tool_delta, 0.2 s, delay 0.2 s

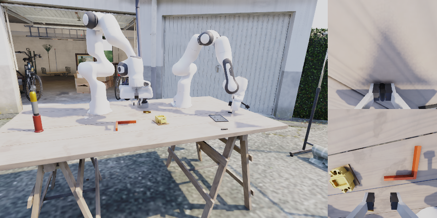R -164 295 1148, 1 100 -2, -99 1 -15, 26. L 576 433 1477, -14 99 4, -29 0 -96, 9. Camera 448, 1 28 96, 100 -2 0

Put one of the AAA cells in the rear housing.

R531594467499502523500 L500500500500500500491
